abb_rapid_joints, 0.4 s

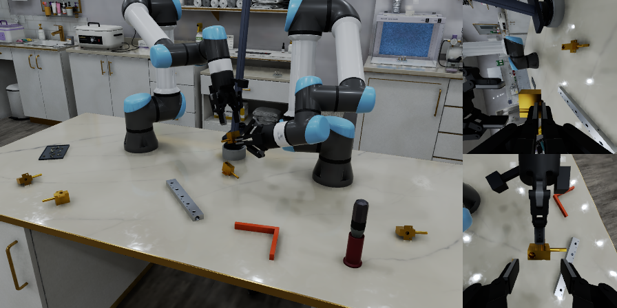R joints 52 -1 111 132 90 -19, 286 92 267, 23 29 -93, 93 -34 13, 64. L joints -14 -13 135 68 37 112, 314 148 206, -28 -89 -35, 23 29 -93, 4. Camera 1453 545 674, -86 -33 -39, -36 93 1
T_ROB_R: MoveAbsJ [52.5,-1.0,111.3,132.5,90.4,-18.9], vmax, fine, tool0;
T_ROB_R: g_MoveTo 63.9;
T_ROB_L: MoveAbsJ [-14.4,-12.9,134.8,67.7,37.1,111.9], vmax, fine, tool0;
T_ROB_L: g_MoveTo 3.6;

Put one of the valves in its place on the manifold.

T_ROB_R: MoveAbsJ [52.6,1.2,112.1,135.3,90.4,-18.8], vmax, fine, tool0;
T_ROB_R: g_MoveTo 59.2;
T_ROB_L: MoveAbsJ [-14.5,-12.8,134.7,67.4,37.1,111.7], vmax, fine, tool0;
T_ROB_L: g_MoveTo 0.0;
